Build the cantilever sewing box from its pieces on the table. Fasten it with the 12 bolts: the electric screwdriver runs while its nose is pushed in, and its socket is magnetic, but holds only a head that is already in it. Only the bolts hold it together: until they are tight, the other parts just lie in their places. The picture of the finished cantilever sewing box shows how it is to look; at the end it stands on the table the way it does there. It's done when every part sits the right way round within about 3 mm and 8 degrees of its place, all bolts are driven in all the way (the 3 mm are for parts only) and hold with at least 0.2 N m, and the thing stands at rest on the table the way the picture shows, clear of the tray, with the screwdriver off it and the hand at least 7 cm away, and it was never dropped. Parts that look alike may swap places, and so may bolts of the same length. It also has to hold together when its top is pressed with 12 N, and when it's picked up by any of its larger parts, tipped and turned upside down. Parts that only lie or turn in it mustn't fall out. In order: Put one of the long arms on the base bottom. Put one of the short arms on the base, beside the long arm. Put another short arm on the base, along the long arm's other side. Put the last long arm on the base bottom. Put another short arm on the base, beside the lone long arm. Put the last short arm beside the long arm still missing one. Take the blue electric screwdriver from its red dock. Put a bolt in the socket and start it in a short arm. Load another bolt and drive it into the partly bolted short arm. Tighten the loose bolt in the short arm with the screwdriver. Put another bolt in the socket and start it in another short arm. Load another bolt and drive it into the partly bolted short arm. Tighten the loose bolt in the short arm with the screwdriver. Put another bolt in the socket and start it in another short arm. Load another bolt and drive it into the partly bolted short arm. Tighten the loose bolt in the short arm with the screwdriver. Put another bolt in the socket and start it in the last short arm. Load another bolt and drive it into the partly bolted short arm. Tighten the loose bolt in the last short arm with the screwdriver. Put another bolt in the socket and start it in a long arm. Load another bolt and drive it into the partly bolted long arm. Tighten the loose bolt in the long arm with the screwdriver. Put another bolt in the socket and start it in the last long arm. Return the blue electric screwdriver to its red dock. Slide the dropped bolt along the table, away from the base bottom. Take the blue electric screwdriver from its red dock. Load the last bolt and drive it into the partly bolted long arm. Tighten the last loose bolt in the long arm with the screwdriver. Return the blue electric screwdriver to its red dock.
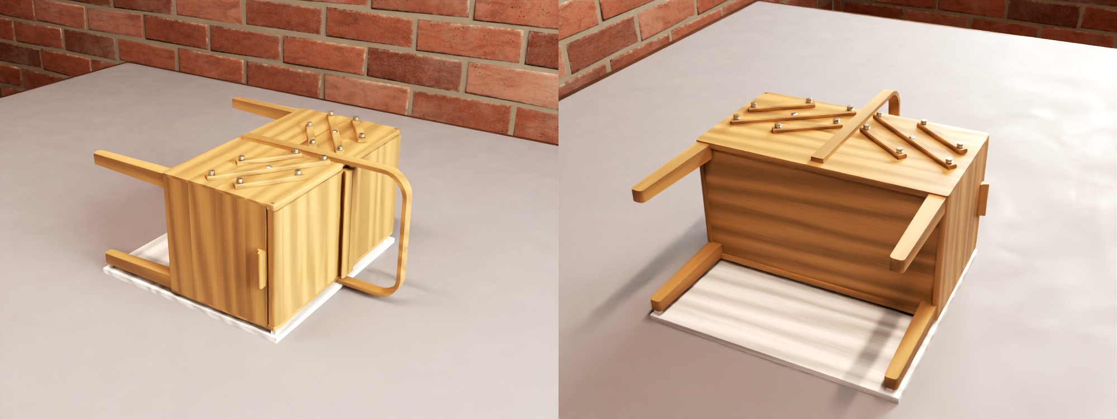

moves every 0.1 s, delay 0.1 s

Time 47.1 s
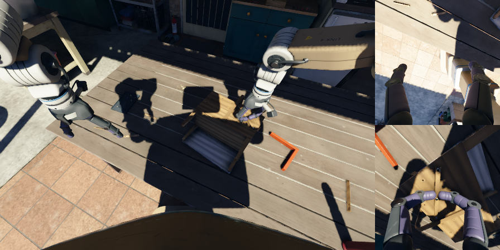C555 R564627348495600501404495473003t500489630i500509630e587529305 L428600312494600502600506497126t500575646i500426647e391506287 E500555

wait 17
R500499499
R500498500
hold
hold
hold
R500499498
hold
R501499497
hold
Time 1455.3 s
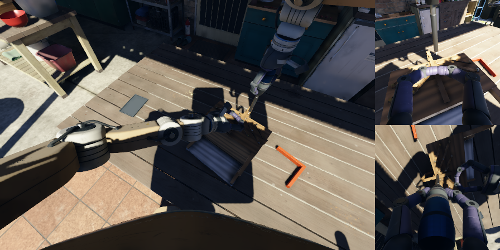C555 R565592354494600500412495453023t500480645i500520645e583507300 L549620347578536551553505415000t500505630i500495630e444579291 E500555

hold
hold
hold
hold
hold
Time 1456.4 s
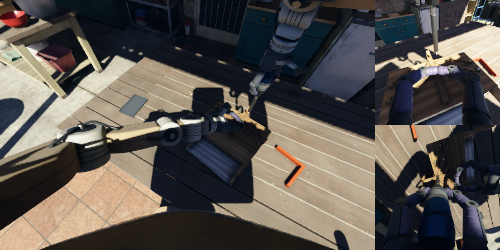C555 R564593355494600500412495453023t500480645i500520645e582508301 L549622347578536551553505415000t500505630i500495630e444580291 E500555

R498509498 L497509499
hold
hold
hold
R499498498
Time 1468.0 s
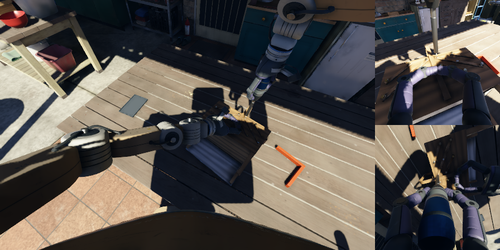C555 R564599355494600500412495452023t500479645i500520645e583511302 L548626347578536551553505415000t500505630i500495630e445581289 E500555

hold
hold
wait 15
R499499498
R499501498
R500501498
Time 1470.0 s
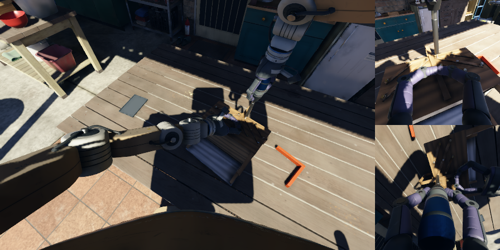C555 R564599354494600500412495452023t500479645i500520645e583512302 L548626347578536551553505415000t500505630i500495630e445581289 E500555

hold
R499498498
hold
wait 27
R499499498
R499500499
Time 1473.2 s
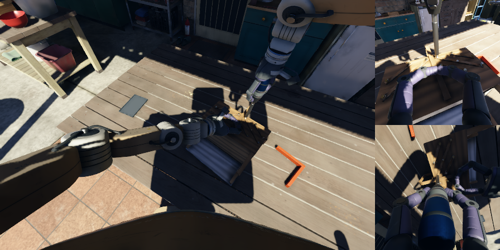C555 R564600354494600500412495452023t500479645i500520645e583512302 L548626347578536551553505415000t500505630i500495630e445581289 E500555

hold
R499499498
R500498498e498507503
R500498497
hold
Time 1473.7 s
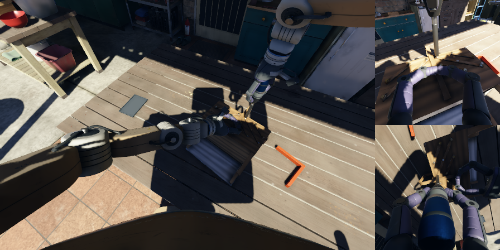C555 R564601355494600500412495452023t500479645i500520645e584514303 L548626347578536551553505415000t500505630i500495630e445581289 E500555

R498498497
R497498497
R497498498
R498498499
hold
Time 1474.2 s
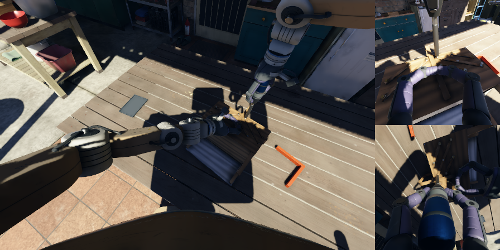C555 R564601354494600500412495452023t500479645i500520645e584514303 L548626347578536551553505415000t500505630i500495630e445581289 E500555

R499498499
hold
R499498498
R499499498
R499500498
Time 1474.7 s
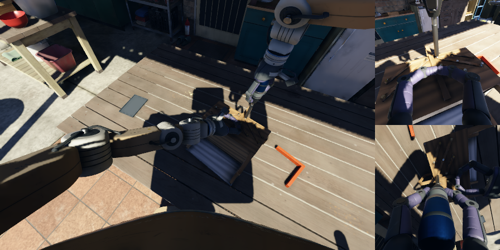C555 R564602354494600500412495452023t500479645i500520645e583514303 L548626347578536551553505415000t500505630i500495630e445581289 E500555

R499501498
R499502498
R499503498
R499503498
hold
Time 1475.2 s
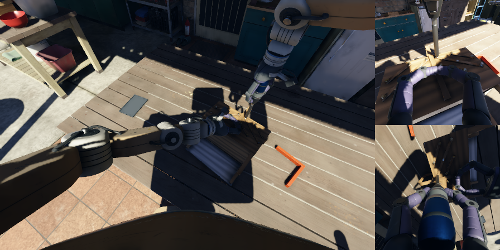C555 R564602355494600500412495452023t500479645i500519645e583515303 L548626347578536551553505415000t500505630i500495630e445581290 E500555

R499502498
R499503498
hold
hold
hold
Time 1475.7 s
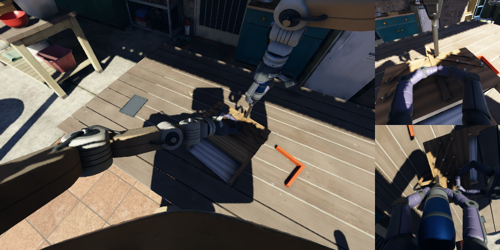C555 R564603355494600500412495452023t500479645i500519645e583515304 L548626347578536551553505415000t500505630i500495630e445581290 E500555

R499502498
R499503498
hold
Ri500471487
hold
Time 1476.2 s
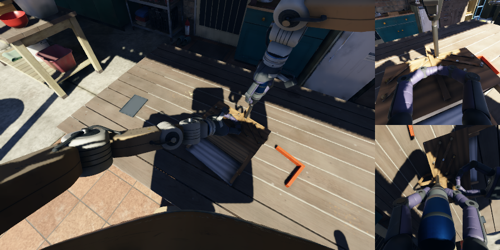C555 R564603355494600500412495452023t500480645i500519645e583515304 L548626347578536551553505415000t500505630i500495630e445581290 E500555

R499503498
hold
hold
R499503498
hold
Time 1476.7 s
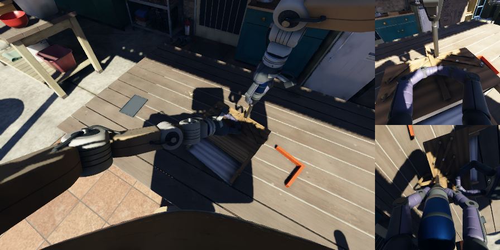C555 R564603355494600500412495452023t500480645i500519645e583516304 L548626347578536551553505415000t500505630i500495630e445581290 E500555

hold
hold
hold
hold
hold
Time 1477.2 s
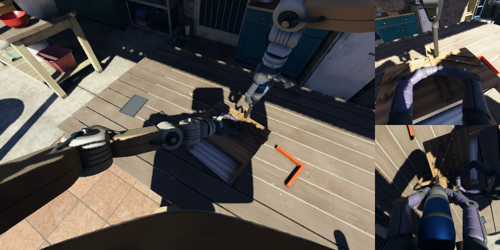C555 R563603355494600500412495452023t500480645i500519645e583516304 L548626347578536551553505415000t500505630i500495630e445581290 E500555

hold
hold
R500502498
hold
hold
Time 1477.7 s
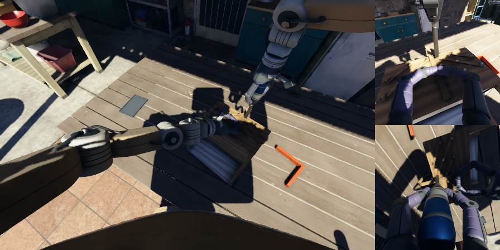C555 R564603355494600500412495452023t500480645i500519645e583516304 L548626347578536551553505415000t500505630i500495630e445581290 E500555

R499502498
hold
hold
hold
hold
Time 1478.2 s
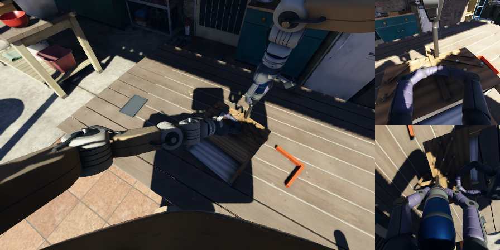C555 R564604355494600500412495452023t500480645i500519645e583516304 L548626347578536551553505415000t500505630i500495630e445581290 E500555

hold
R499500498
R499499498
R499498498
R499498498
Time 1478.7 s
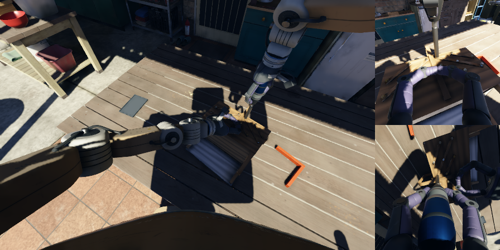C555 R564603355494600500412495452023t500479645i500519645e583516304 L548626347578536551553505415000t500505630i500495630e445581290 E500555

R499498497
hold
R499499498
hold
hold
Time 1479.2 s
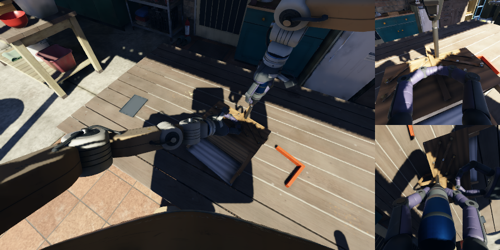C555 R563603355494600500412495452023t500479645i500519645e584515303 L548626347578536551553505415000t500505630i500495630e445581290 E500555

hold
hold
hold
Ri500471486
hold
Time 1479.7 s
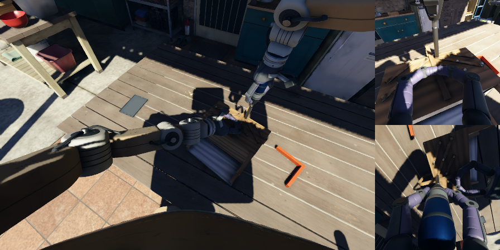C555 R563603355494600500412495452023t500479645i500519645e584515303 L548626347578536551553505415000t500505630i500495630e445581290 E500555

hold
hold
hold
hold
hold
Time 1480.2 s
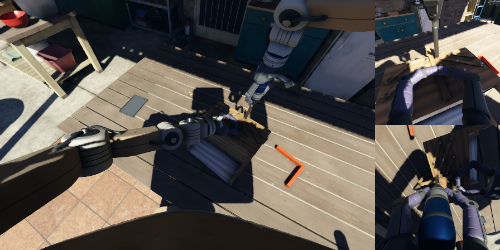C555 R563603355494600500412495452023t500479645i500519645e584515303 L548626347578536551553505415000t500505630i500495630e445581290 E500555

L498498498
L493499495
L488500493
L491500494
R499498498 L499498497
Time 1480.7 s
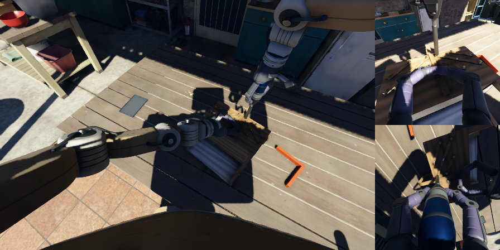C555 R563603355494600500412495452023t500479645i500519645e583515303 L546627346578537551553505416000t500505630i500495630e442582289 E500555

R499494498 L507498501
R500490497 L511497504
R500486494 L509497499
R501485488 L504497490
R503487476 L504498477e498504498
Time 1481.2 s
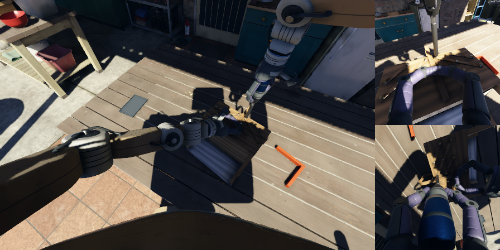C555 R564600354494600500412495452023t500479645i500519645e584513302 L549626346578536551553505415000t500505630i500495630e445582289 E500555

R506488465 L506499467
R508489458 L508499460
R510489454 L508499456
R508493456e527493484 L507499458e501510489
R506498463 L506499465
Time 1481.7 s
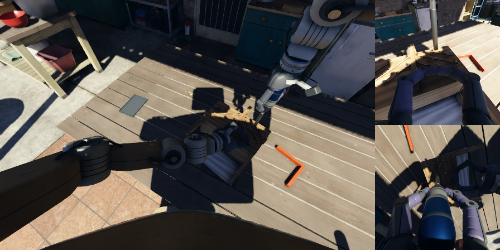C555 R568595335494600501412495452023t500479645i500519645e604507293 L553626328578537551553505415000t500505630i500495630e443588284 E500555

R503504476 L503499476
R500509489 L501499488
R498507496
R498502498499500499500
hold
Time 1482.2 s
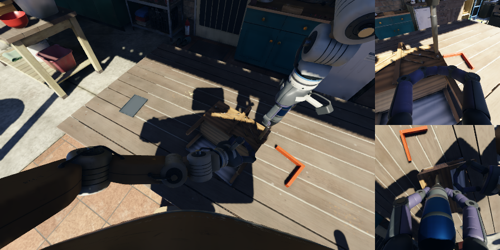C555 R569598327494600500412495452023t500479645i500519645e607509292 L555626320578537551553505415000t500505630i500495630e444590282 E500555

hold
hold
hold
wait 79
R499499498
R499501498
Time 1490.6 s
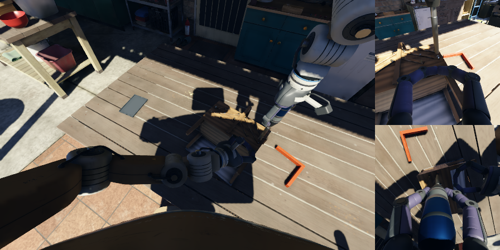C555 R569598327495600500412495452023t500479645i500519645e607509292 L555626320578537551553505415000t500505630i500495630e444590282 E500555

R500502498
R500502498
R499501498
hold
hold
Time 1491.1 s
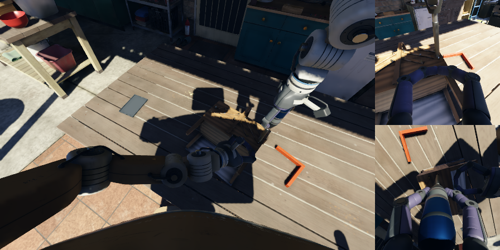C555 R569600326495600500412495452023t500479645i500519645e607510293 L555626320578537551553505415000t500505630i500495630e444590282 E500555

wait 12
R499499499
R500500499
R500501498
R500501498
R499501498
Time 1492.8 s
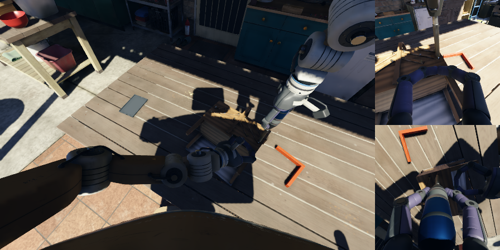C555 R570601326495600499412495452023t500479645i500519645e607511293 L555626320578537551553505415000t500505630i500495630e444590282 E500555

R499501499
R499501499
R499502499
R499503499
L499499499
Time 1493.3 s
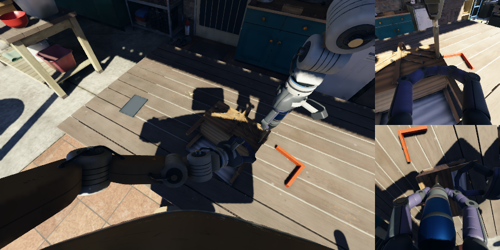C555 R570603326495600500412495452023t500480645i500519645e607511293 L555626320578536551553505415000t500505630i500495630e444590282 E500555

R499502498
R499503498
R499504498
hold
R499503498
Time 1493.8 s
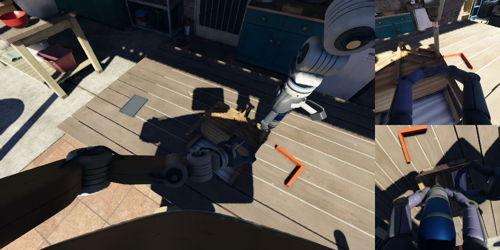C555 R570603327495600500412495452023t500480645i500519645e607512294 L555626320578536551553505415000t500505630i500495630e444590282 E500555

hold
R499503499
hold
hold
hold
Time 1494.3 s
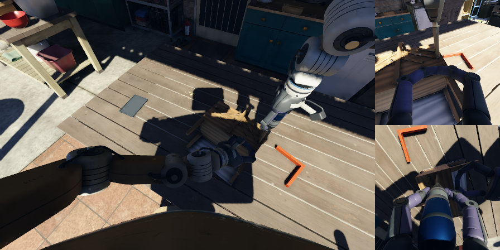C555 R570604327495600500412495452023t500480645i500519645e607512294 L555626320578536551553505415000t500505630i500495630e444590282 E500555

hold
hold
hold
hold
hold
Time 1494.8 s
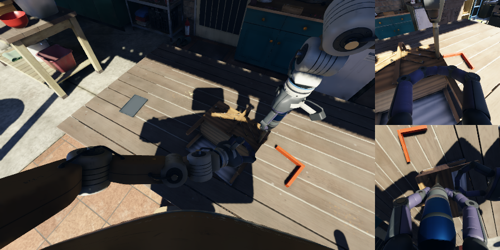C555 R570604327495600499412495452023t500480645i500519645e607512294 L555626320578536551553505415000t500505630i500495630e444590282 E500555

hold
hold
hold
hold
hold
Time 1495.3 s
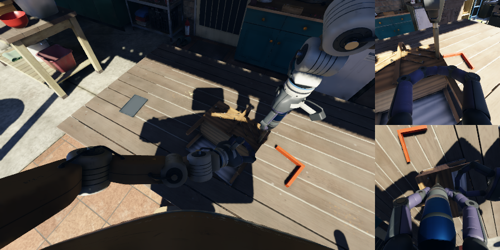C555 R570604327495600499412495452023t500480645i500519645e607512294 L555626320578536551553505415000t500505630i500495630e444590282 E500555

R499500498
R499498498
R499498498
R499498499
R499498499
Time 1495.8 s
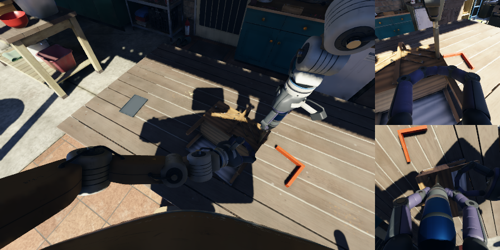C555 R570603326495600500412495452023t500480645i500519645e607512294 L555626320578537551553505415000t500505630i500495630e444590282 E500555

hold
hold
hold
hold
hold
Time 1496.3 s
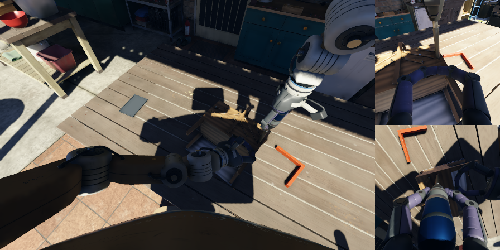C555 R569603326495600499412495452023t500480645i500519645e607512294 L555626320578537551553505415000t500505630i500495630e444590282 E500555

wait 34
R499498499 L497497498
R499494498 L492494495
R499488498 L485489491
R499480499 L476484486501499500500e475499505
R501476500 L466481484
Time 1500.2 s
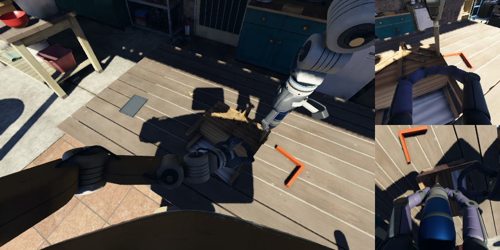C555 R569600326495600499412495452023t500479645i500519645e607510292 L550624317578537551553505416000t500505630i500495630e437590283 E500555

R512478507 L459480489501498499500t500499499i500502499
R525484514501501500500 L456481496502496498500t500504500i500496500e461498501
R534492519 L454483504503494498500t500507500i500493500
R534498519501500500500e506501496 L455486510503494498500t500507501i500492501
R526499514 L455486512504493497500t500506501i500493501
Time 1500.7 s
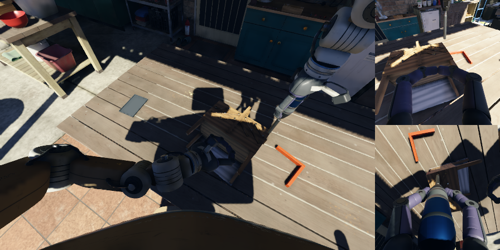C555 R579593332494600500412495453023t500479645i500519645e611508289 L531615315575534556558506419000t500509630i500493630e421589283 E500555

R516498508 L454486511504493496500t500505500i500494500
R507497503 L452487510504493496500i500496500e463493489
L452487511504493496500t500505500i500495500
R499498499 L453487512504493496500
R499498499501500500500 L453488512504493496500t500505500i500495500
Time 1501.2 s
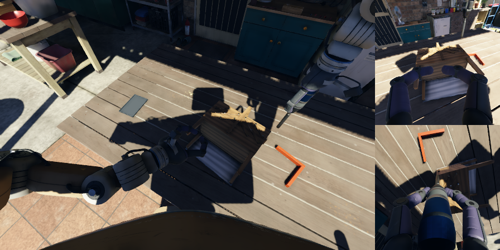C555 R587593336494600501412495453023t500479645i500519645e612508288 L504608322569526568568507427018t500518630i500483631e397585276 E500555

R499498499 L453488511505494496500t500503500e466485486
L452488510505494496500t500504500i500496500
L453488510504494496500i500497500
L453488511504494495500t500504500i500496500
L454487511505494495500
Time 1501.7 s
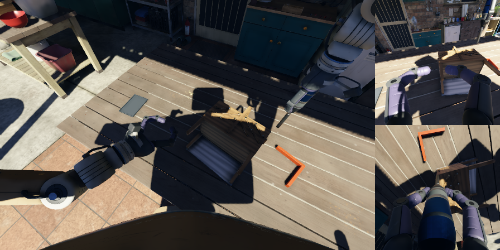C555 R587593337494600501412496453023t500479645i500519645e613508288 L480602328563517576576507436029t500523630i500478631e380576267 E500555

L455487511505494495500t500504500i500495500e477478485
L455488511505495495500t500503500
L455489512505495495500t500504500i500496500
L457490511504495496500i500497500
L462490509504496496500t500503500i500497500
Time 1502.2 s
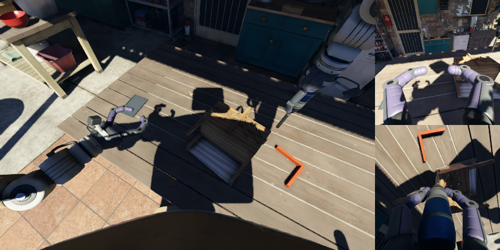C555 R587594337494600501412496453023t500479645i500519645e613508288 L455596334556505583583505444040t500528630i500472631e369566258 E500555

L471491507503497497500
L481494504502498498500i500499500
L492496502
L498498500501499499500
hold
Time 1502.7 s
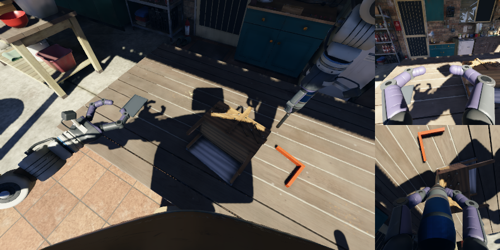C555 R587594337494600501412496453023t500479645i500519645e613508288 L444593337553500585585504447044t500531630i500470631e367562255 E500555

hold
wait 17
Ri500470486
hold
B500500495
B499500486
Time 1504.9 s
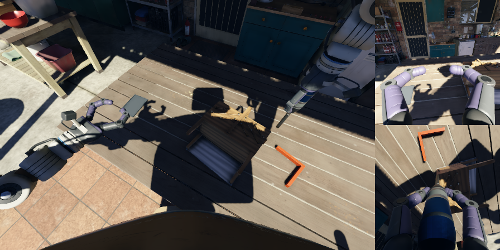C555 R587594337494600501412496453023t500479645i500519645e613508288 L444593338552499585585503448044t500531630i500470631e367563255 E500555

B498500475
B497501464
B497501454
B496501444
B495501436
